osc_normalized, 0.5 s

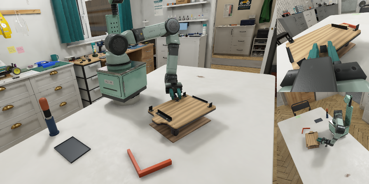R 368 3 103, 56 -82 -9, -83 -56 0, 29. Camera 717 -763 517, -57 71 -41, 80 59 -8

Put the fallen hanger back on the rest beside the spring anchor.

[0.000, 0.001, -0.013, 0.000, 0.000, 0.000, 1.00]
